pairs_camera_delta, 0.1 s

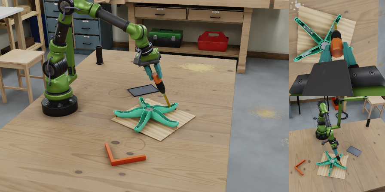R 50 -89 1565, 34 79 51, 91 -15 -38, 31. Camera 809, -1 -90 -44

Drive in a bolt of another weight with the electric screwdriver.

position x=-7 y=+5 z=-3 rotation rx=+0.7 ry=+0.8 rz=-1.7 grip=-10
